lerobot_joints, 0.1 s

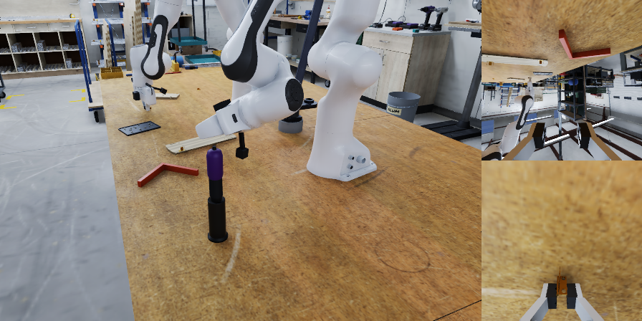R joints 1 27 -11 139 19 15 -39, 518 -473 23, 0 0 -100, -21 98 0, 11. L joints 1 -10 -12 165 95 55 -153, 428 308 177, 45 -76 -47, 86 51 1, 36. Camera 692 1173 509, -33 -84 -44, -93 37 0
{"right_j1.pos": 0.6, "right_j2.pos": 26.7, "right_j3.pos": -11.0, "right_j4.pos": 139.5, "right_j5.pos": 19.0, "right_j6.pos": 15.1, "right_j7.pos": -39.4, "right_grip.pos": 13, "left_j1.pos": 0.6, "left_j2.pos": -9.7, "left_j3.pos": -12.1, "left_j4.pos": 165.2, "left_j5.pos": 94.6, "left_j6.pos": 55.0, "left_j7.pos": -153.1, "left_grip.pos": 45}

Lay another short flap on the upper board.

{"right_j1.pos": 1.5, "right_j2.pos": 24.6, "right_j3.pos": -12.4, "right_j4.pos": 140.0, "right_j5.pos": 17.9, "right_j6.pos": 16.7, "right_j7.pos": -38.6, "right_grip.pos": 0, "left_j1.pos": 0.6, "left_j2.pos": -9.6, "left_j3.pos": -12.2, "left_j4.pos": 165.2, "left_j5.pos": 94.5, "left_j6.pos": 55.1, "left_j7.pos": -153.2, "left_grip.pos": 45}
